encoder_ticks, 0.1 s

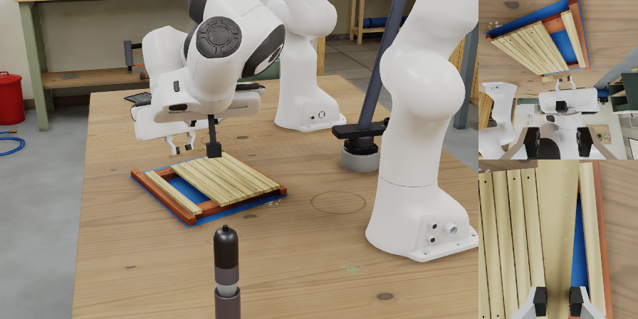R joints 23 23 18 130 40 24 -102, 464 21 103, -12 39 -91, 96 27 -1, 21. L joints 12 -17 -10 154 54 55 55, 441 244 249, 0 -70 -71, 100 0 0, 36. Camera 587 1299 625, -18 -90 -40, -98 21 -2
2310,2306,2256,3524,2498,2323,887,21,2184,1857,1931,3802,2667,2679,2668,36

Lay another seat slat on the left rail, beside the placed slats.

2456,2332,2124,3493,2276,2331,1084,0,2184,1857,1931,3802,2667,2679,2668,36
